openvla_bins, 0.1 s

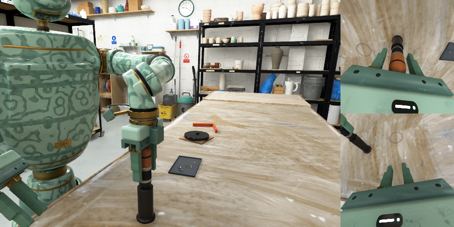R -250 182 401, 70 71 9, -10 22 -97, 25. L -61 137 534, 0 97 23, 43 -21 88, 55. Base. Camera 385, 0 -97 -23

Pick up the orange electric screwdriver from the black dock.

128 128 128 128 128 128 59 128 128 128 128 128 128 127 128 128 128
